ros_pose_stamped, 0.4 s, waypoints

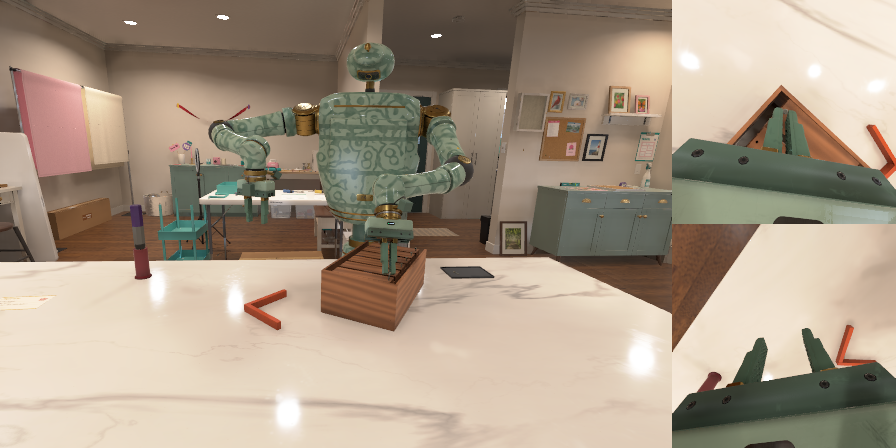R 379 -331 187, 0 0 -100, 34 94 0, 48. L 619 70 135, 53 3 -85, 17 -98 7, 6. Base. Camera 1384 18 417, -97 -10 -23, -10 99 2
right_pose: {position: {x: 0.3787, y: -0.3312, z: 0.1869}, orientation: {x: 0.173, y: 0.985, z: 0.000, w: 0.000}}
right_gripper: {position: 0.0477}
left_pose: {position: {x: 0.6191, y: 0.0703, z: 0.1346}, orientation: {x: 0.957, y: 0.090, z: 0.277, w: 0.008}}
left_gripper: {position: 0.0062}
base: {forward: 0.0000, left: 0.0000, turn_left: 0.000}

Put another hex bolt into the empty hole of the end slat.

right_pose: {position: {x: 0.3787, y: -0.3311, z: 0.1869}, orientation: {x: 0.173, y: 0.985, z: 0.000, w: 0.000}}
left_pose: {position: {x: 0.6189, y: 0.0706, z: 0.1326}, orientation: {x: 0.957, y: 0.090, z: 0.275, w: 0.007}}
left_gripper: {position: 0.0002}
